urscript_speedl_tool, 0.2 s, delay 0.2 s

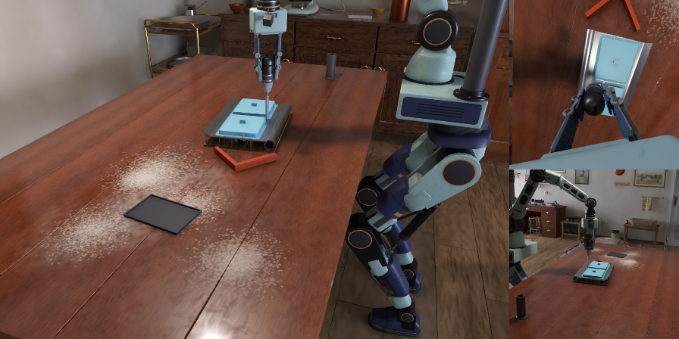R 37 362 1237, 0 100 1, -97 0 -23, 36. Base. Camera 554, 0 49 87, 100 0 0

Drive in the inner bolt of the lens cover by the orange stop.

speedl(in_tool([-0.004, -0.003, -0.071, 0.00, 0.00, 0.00]), a=5)
rq_move(206)
set_base([0.000, 0.000, 0.00])
